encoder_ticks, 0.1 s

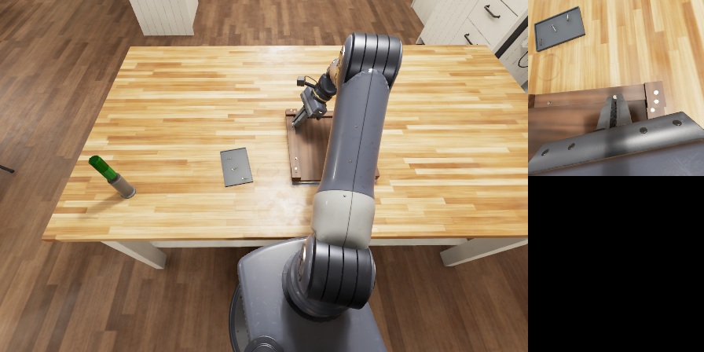R joints 23 65 57 30 73 -126, 600 -116 811, 1 52 -85, 100 -1 0, 6. Torso joints 471. Base. Camera 8 138 1481, 50 -11 -86, -22 -98 0
2313,2787,2702,2389,2880,619,6,471,0,0,2048

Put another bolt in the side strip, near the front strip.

2313,2790,2701,2389,2878,618,0,471,0,0,2048
